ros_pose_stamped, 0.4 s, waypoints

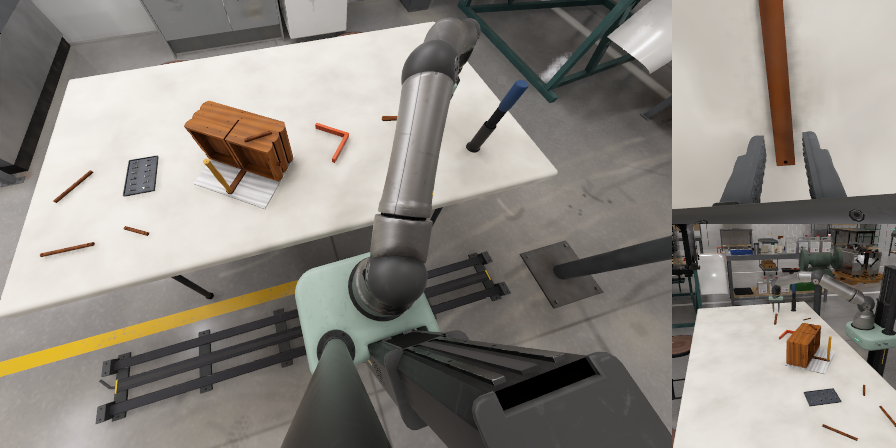R 587 -406 48, 0 1 -100, 96 -27 0, 29. Base. Camera -11 133 630, 39 -11 -91, -28 -96 0
pose: {position: {x: 0.5865, y: -0.4059, z: 0.0479}, orientation: {x: -0.797, y: -0.604, z: -0.001, w: 0.003}}
gripper: {position: 0.0287}
base: {forward: 0.0000, left: 0.0000, turn_left: 0.000}

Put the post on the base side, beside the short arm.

pose: {position: {x: 0.5859, y: -0.4095, z: 0.0116}, orientation: {x: -0.797, y: -0.603, z: 0.000, w: 0.002}}
